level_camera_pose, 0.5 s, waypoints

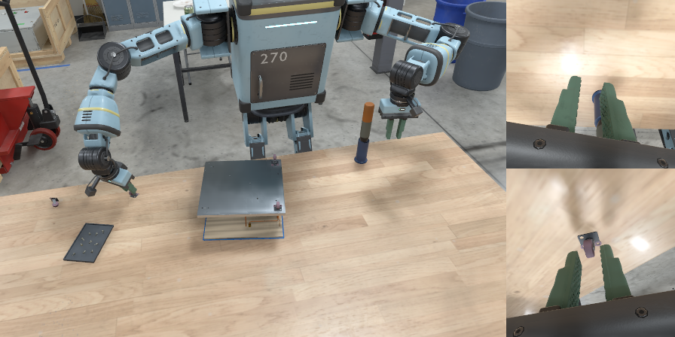R -458 887 1029, 19 91 37, -90 1 44, 22. L 423 734 1079, 0 100 0, -100 0 0, 22. Base. Camera 927, -2 62 78, 100 4 0
R386722507519591537410501544022 L606684520500600500400500500022 B500500500

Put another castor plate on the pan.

R387727509518591538410500543022
